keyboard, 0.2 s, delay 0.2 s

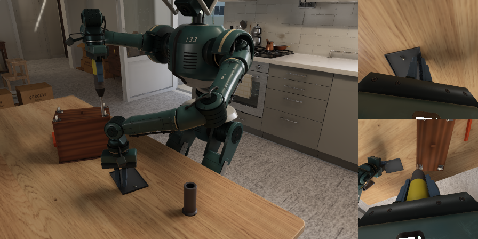R -303 234 994, 0 100 0, -53 0 85, 37. L -194 549 768, 0 100 1, -100 0 -8, 8. Base. Camera 577, 0 38 93, 100 -1 0

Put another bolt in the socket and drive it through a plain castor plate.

R> x36
